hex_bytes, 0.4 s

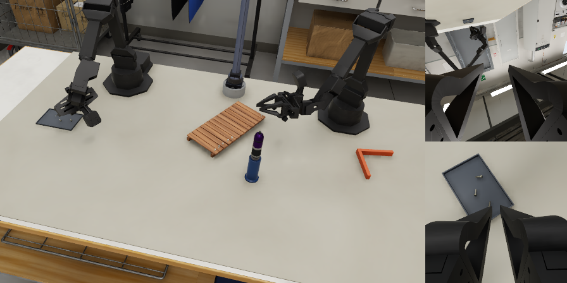R -486 825 1016, -39 81 43, 68 -6 73, 11. L 191 691 908, -99 -1 -13, 13 -26 -96, 36. Camera 887, 3 69 73, 100 -4 0

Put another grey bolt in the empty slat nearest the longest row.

84A76D933758824A1BD16800800800800800800763
